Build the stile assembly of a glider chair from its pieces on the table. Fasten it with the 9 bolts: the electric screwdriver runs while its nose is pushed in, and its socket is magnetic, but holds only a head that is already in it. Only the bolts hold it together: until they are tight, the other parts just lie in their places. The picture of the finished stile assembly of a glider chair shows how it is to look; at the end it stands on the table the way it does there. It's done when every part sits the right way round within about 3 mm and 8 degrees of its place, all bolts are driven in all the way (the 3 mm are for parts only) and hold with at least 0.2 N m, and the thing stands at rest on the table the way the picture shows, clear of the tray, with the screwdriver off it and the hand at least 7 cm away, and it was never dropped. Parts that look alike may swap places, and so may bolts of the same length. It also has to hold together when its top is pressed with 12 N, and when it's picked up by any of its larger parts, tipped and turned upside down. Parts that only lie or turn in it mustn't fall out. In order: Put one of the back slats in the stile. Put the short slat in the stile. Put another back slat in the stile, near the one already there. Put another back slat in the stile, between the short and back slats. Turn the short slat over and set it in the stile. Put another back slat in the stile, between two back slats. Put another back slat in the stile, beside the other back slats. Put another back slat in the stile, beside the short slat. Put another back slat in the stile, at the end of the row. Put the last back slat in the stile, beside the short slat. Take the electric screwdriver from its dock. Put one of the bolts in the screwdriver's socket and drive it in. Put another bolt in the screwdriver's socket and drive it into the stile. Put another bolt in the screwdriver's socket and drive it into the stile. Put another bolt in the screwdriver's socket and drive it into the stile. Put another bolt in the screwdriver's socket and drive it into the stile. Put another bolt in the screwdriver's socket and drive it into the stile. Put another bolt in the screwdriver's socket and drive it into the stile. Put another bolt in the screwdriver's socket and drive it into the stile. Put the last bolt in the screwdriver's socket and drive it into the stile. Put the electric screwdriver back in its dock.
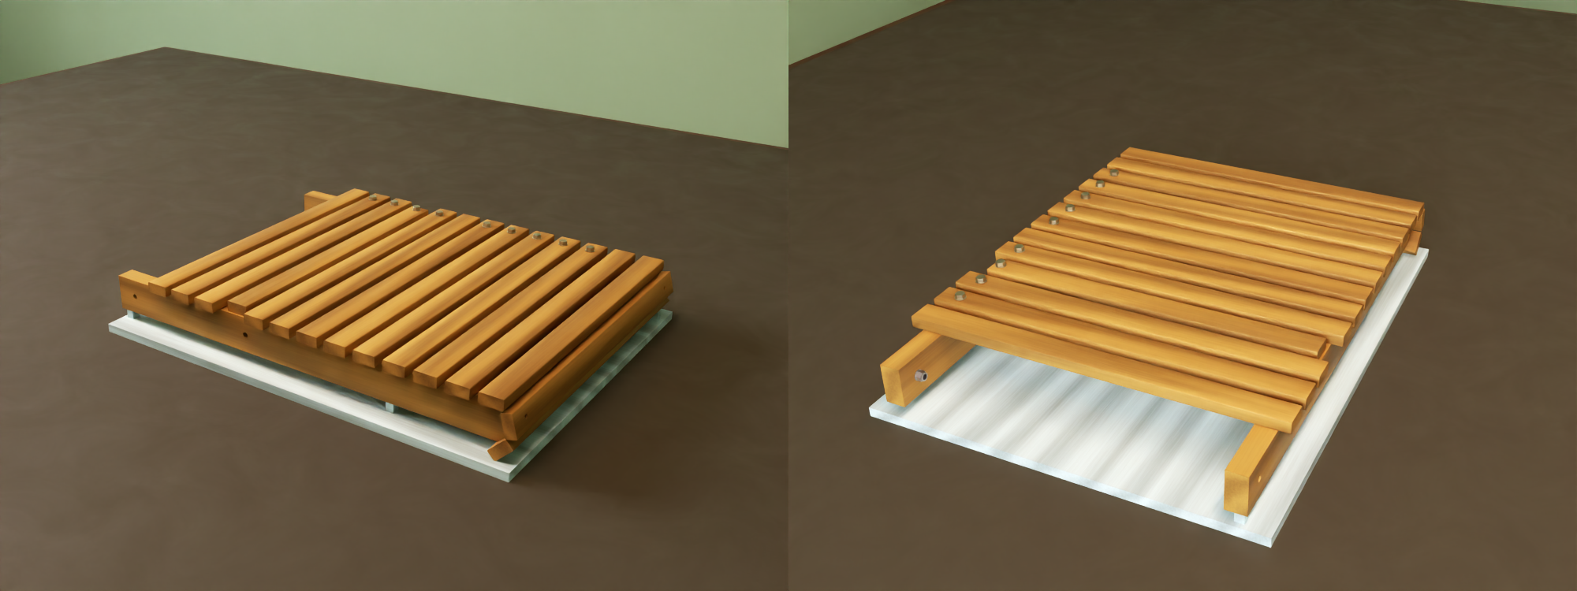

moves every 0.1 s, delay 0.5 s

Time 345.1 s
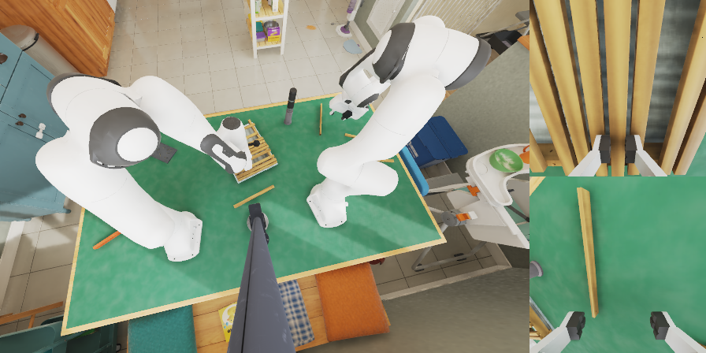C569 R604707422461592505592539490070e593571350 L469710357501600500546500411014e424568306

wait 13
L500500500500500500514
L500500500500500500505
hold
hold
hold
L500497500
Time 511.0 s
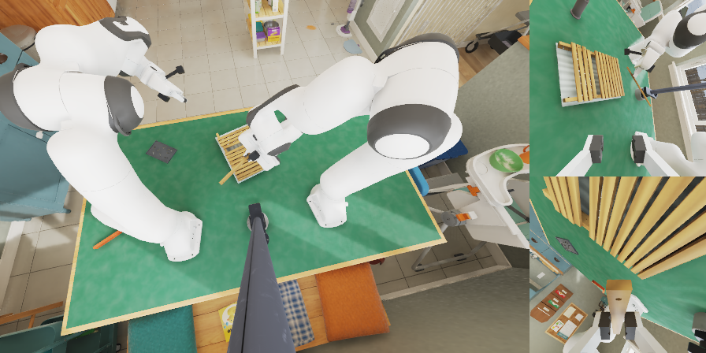C569 R476684348426566490561561449014e562558309 L410650399578546458510424436030e403574322

R481481530514496512500
R481481529514496512500
R481481529514497512500
R482482529515498512500
R482482529515498511500
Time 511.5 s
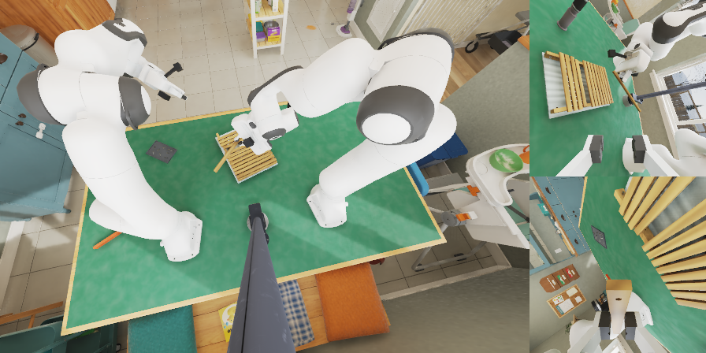C569 R466674364414550496549583473014e560558316 L412650400582534455502419441030e402578327

R481482528515499511500
R481482529515499511500
R481481529515500510500
R482481529515501510500e498507522
R482481529516501510500
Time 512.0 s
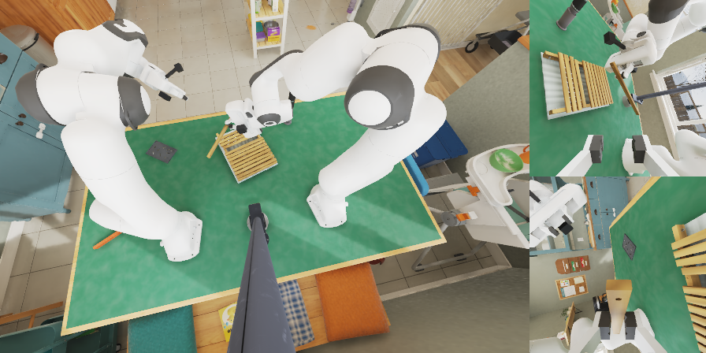C569 R455663379405531502531595501014e558560325 L412650400582534455502419442030e402578327

R482481529516501511500
R482481528515502510500
R483483527515503509500
R484484523513503508500
R487487520511502507500
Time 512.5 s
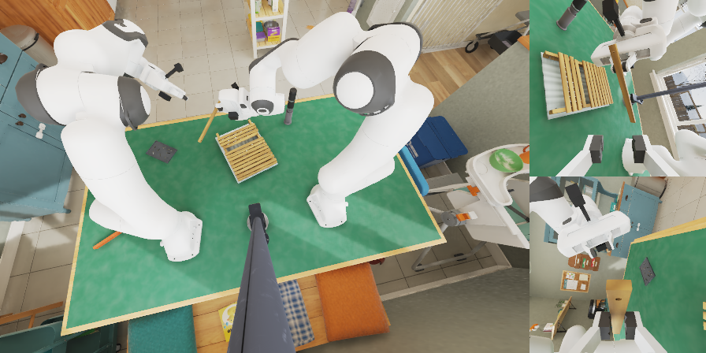C569 R445653395401512508514594530014e557564336 L412650400582534455502419442030e402578327

R491491514508501505500
R494494509505501504500
R496496504
hold
R500500500500500500500
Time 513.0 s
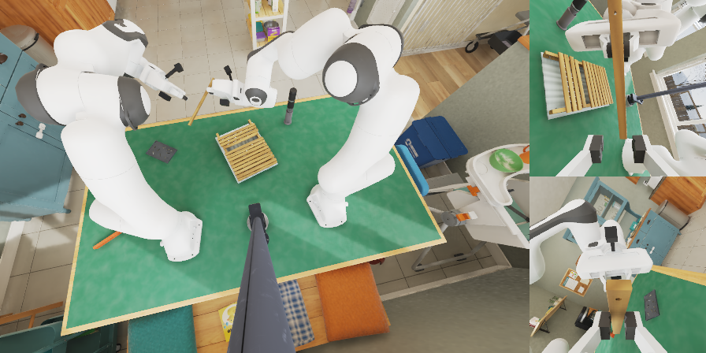C569 R437644409401493512501584554014e554569346 L412650400582534455502419442030e402578327

hold
hold
hold
hold
hold
hold
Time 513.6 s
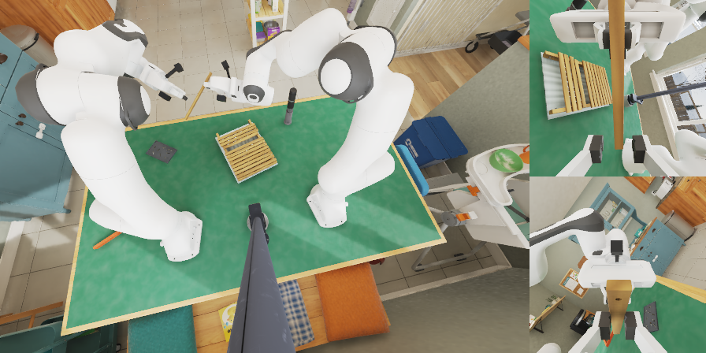C569 R435643412401489512498582558014e553571348 L412650400582534455502419442030e402578327

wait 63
L500500500500500500495
L504502498
L509503495500499500500
L514505492
L516505491499499500500
L515505492
L511504494
L507503496
L506503497
L504502498
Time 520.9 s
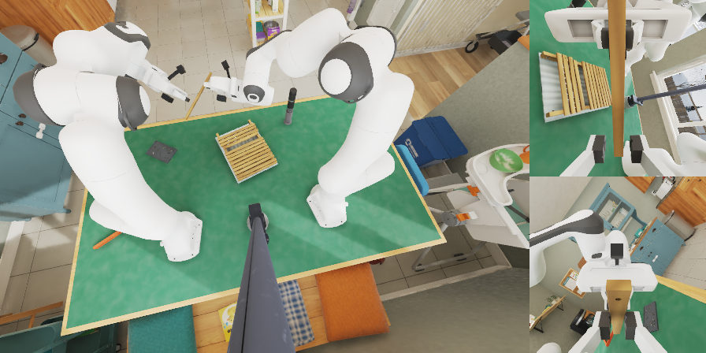C569 R435643412401489512498582558014e553571348 L416651398583534456502419442025e403576324

hold
hold
L499499500500500500475
hold
hold
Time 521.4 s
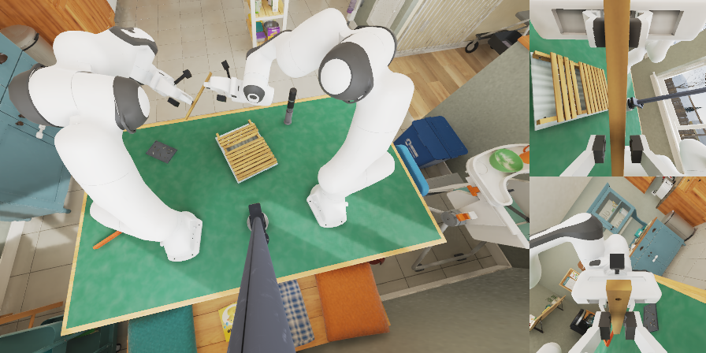C569 R435643412401489512498582558014e553571348 L421653395583534456503418442025e405575322

hold
hold
hold
hold
hold
hold
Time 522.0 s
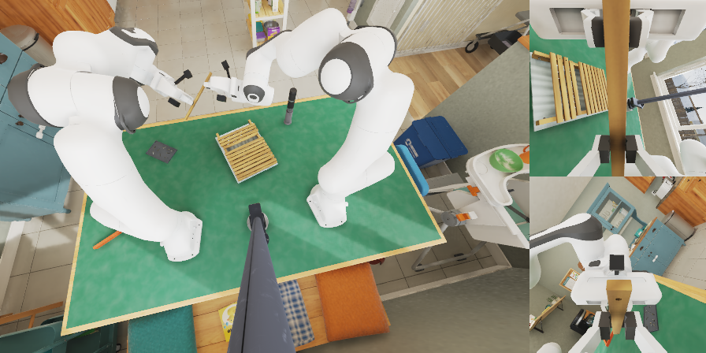C569 R435643411401489512498582558014e553571348 L421653395583534456503418442014e405574322

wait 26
R500500500500500500516
hold
hold
hold
hold
hold
R503500500
R509501499
R517501498
R524501497
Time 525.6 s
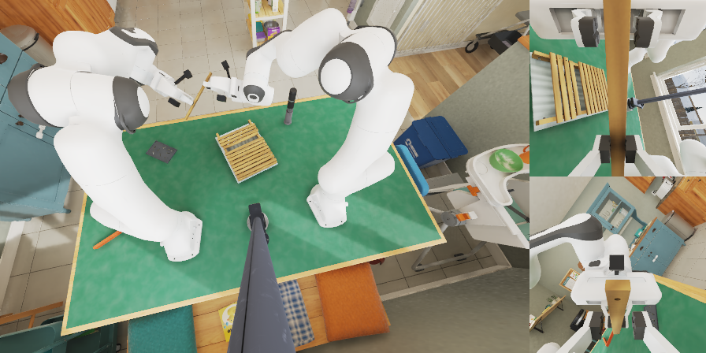C569 R435643412401489512498582558030e553571348 L421653395583534456503418442014e405574322

R530498499
R534493503
R537487506 L501500500500500501500
R542481508 L504501499502500503500
R545477509 L508501497504500505500
R545476510 L512501494506500509500
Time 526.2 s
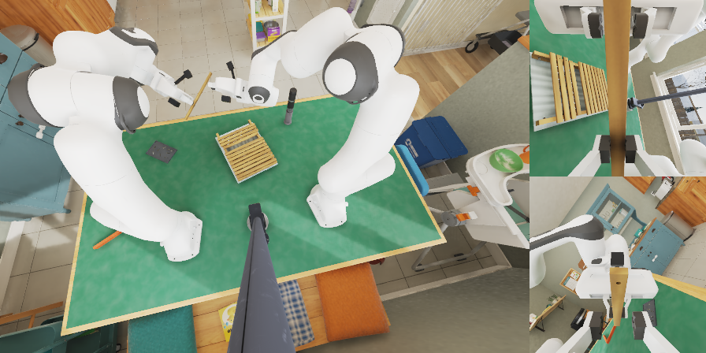C569 R443643410401489513499582557030e557567343 L421653395583534456503418442014e405575322

R540479509 L515503493507501512500
R534482508 L519505491509501514500
R526486505 L521508490510501516500
R519490503 L522510490510501517500
R512494502 L522513490510501517500
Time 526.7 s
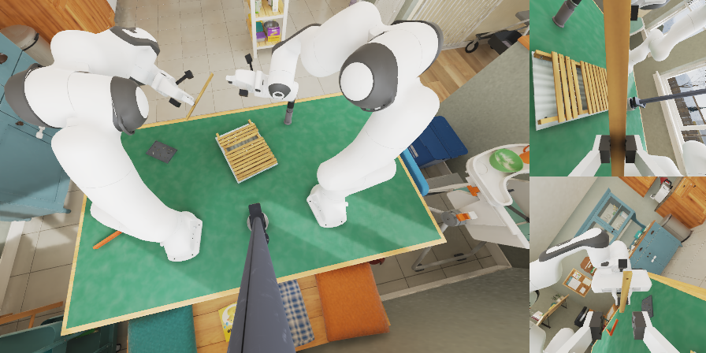C569 R465634414401489513499582557030e565561330 L424654394581540457507421440014e406571318

L521515490510501516500
R501499501 L520517490510501516500
L521520490510501516500
L521522490510501516500
L521525490510501516500
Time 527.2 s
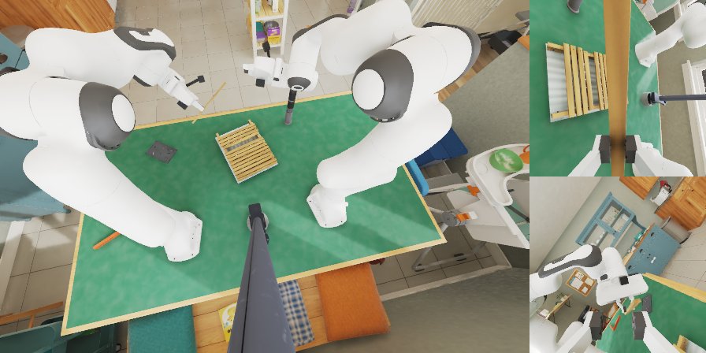C569 R480627417401489513499582558030e568558323 L434658389566566464525435428014e407563303

L521528490509501516500
L521531489509501516500
L520533489509502516500
L520535490510502516500
L519537491509501515500e529508508
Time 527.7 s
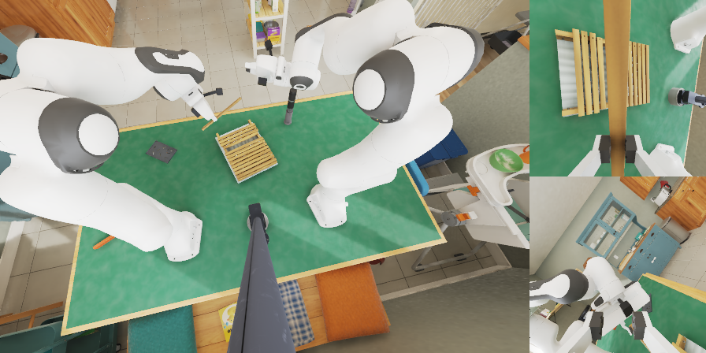C569 R480626417401489512498582558030e568558324 L445668384543587477540459418014e408560295

L517536492507501513500
L513533494506501511500
L509529496504501508500
L505526497503501504500
L502524499
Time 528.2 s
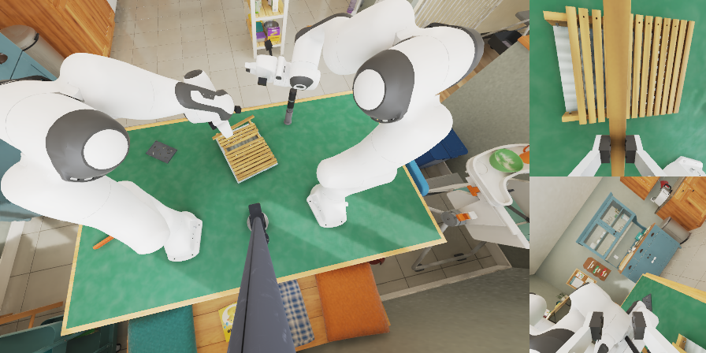C569 R480626417401489512498582558030e568558324 L455685379515598492546486412014e418563296

L501522500
L500518500500499501500
L499512500
L500505500500500500500
L500501500
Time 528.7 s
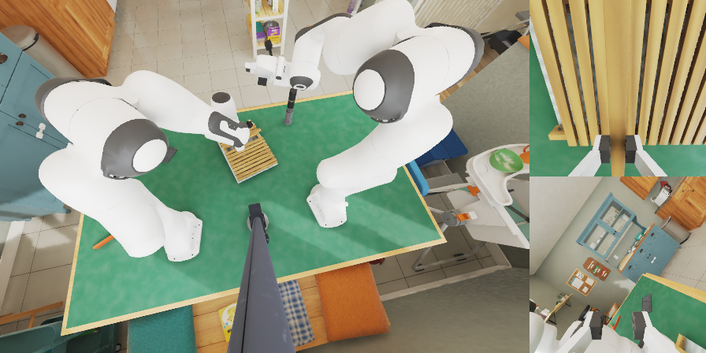C569 R480626417401489512498582558030e568558323 L461701376501600500545500411014e430569302

hold
hold
hold
hold
hold
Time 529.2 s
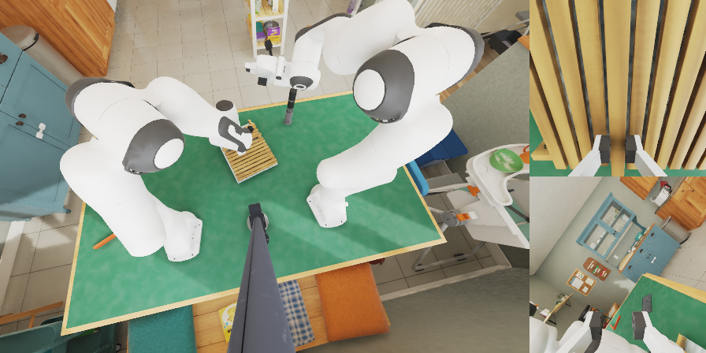C569 R480626417401489512498582558030e568558323 L461708376500600500546500411014e433571304

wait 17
L500502500
L500505500500500499500
L501506500
L501505501
hold
hold
L500500500
hold
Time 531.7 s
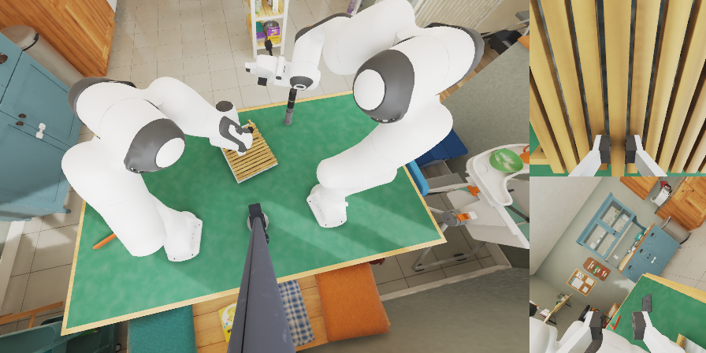C569 R480626417401489512498582558030e568558323 L461709376501600500546500411014e434572306

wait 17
L500500500500500500515
L500500500500500500505
hold
hold
hold
hold
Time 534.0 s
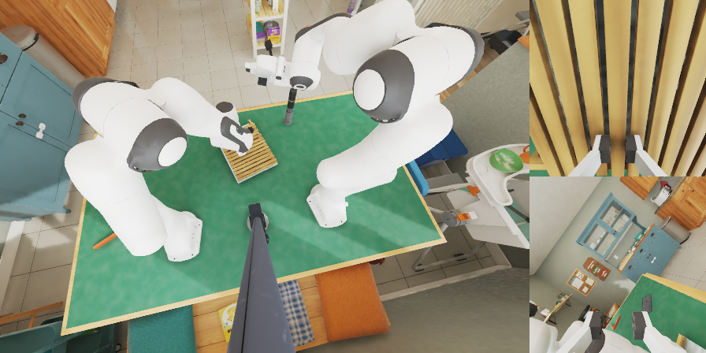C569 R480626417401489512498582558030e568558324 L461710376501600500546500411014e434573306

L500499500
L500496500
L500491500500500500515
L499486500
L497482499
L496479498
L496478498
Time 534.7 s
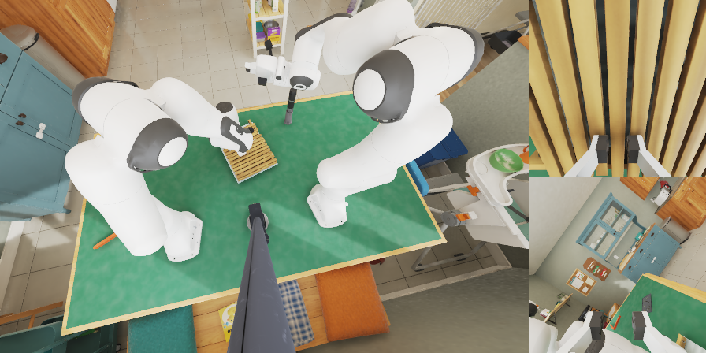C569 R480626417401489512498582558030e568558324 L461710376501600500546500411019e434572306

L497481499
L498488499
L499494499
hold
hold
